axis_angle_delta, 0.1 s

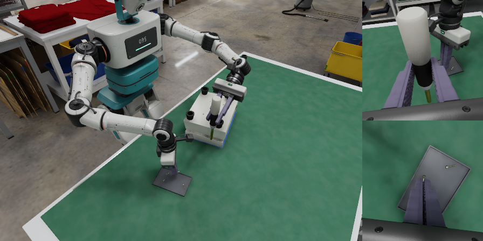R 568 -287 46, 9 10 -99, 58 -81 -3, 2. L 626 -114 251, 7 -89 -46, -100 -8 0, 29. Base. Camera 916 -694 840, -45 58 -68, 79 61 0

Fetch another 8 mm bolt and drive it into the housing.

right position: 1.4 3.5 1.3; rotation: 0.70 -0.65 0.29 15.0; gripper: 0.0
left position: 0.0 0.0 0.1; rotation: -0.70 -0.54 0.46 0.1; gripper: 0.0
base: 0.0 0.0 0.0
